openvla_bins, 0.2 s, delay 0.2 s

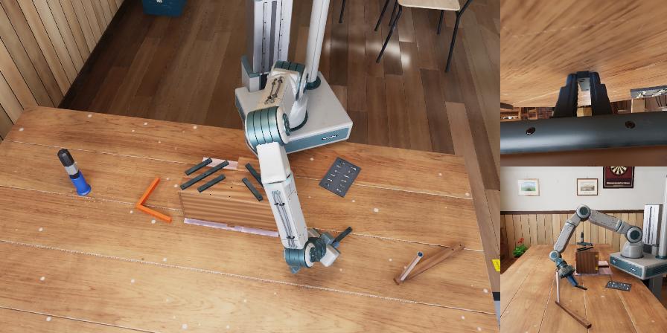R 259 238 1278, 56 2 83, -65 -61 45, 13. Base. Camera 1937, 0 -60 -80

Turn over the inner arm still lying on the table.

126 122 118 125 119 136 21 128 128 128
